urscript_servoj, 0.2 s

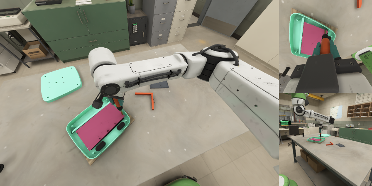R joints 28 75 -93 120 76 -95 122, 754 196 955, -1 1 -100, -50 -87 0, 30. Torso joints 454. Base. Head -20 56. Camera 509 171 1363, 52 -19 -83, -34 -94 0
servoj([0.4954, 1.3144, -1.6170, 2.0979, 1.3318, -1.6531, 2.1212])
rq_move(173)
set_torso([0.454])
set_base([0.000, 0.000, 0.0000])
set_head([-0.3465, 0.9788])

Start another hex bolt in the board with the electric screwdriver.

servoj([0.4936, 1.3166, -1.6174, 2.0984, 1.3314, -1.6560, 2.1237])
rq_move(255)
